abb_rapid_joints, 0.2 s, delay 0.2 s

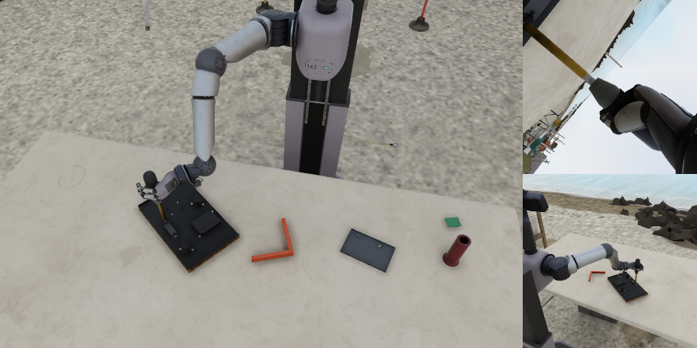R joints 99 31 20 70 28 67 -117, 601 -458 185, -2 -98 -20, 100 -2 1, 0, tips 13 36 101, 18 41 103, 4 38 102, -10 38 101. Torso joints 833. Base. Camera 1264 56 1125, -64 -14 -76, -20 98 -1
MoveAbsJ [98.9,31.3,19.6,70.3,28.4,66.8,-117.2], vmax, fine, tool0;
g_MoveTo 0.0;
Set_thumb [12.9,36.2,101.4];
Set_index [17.5,40.9,103.2];
Set_middle [4.5,38.2,101.6];
Set_ring [-10.5,38.0,100.9];
Set_torso [832.7];
Set_base [0.0,0.0,0.0];

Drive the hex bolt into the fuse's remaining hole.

MoveAbsJ [98.2,31.2,19.7,69.9,28.3,66.5,-116.6], vmax, fine, tool0;
Set_thumb [17.0,57.7,91.1];
Set_index [15.6,18.6,88.6];
Set_middle [4.4,36.2,99.9];
Set_ring [-9.5,36.0,99.9];
Set_base [0.1,-0.2,0.0];
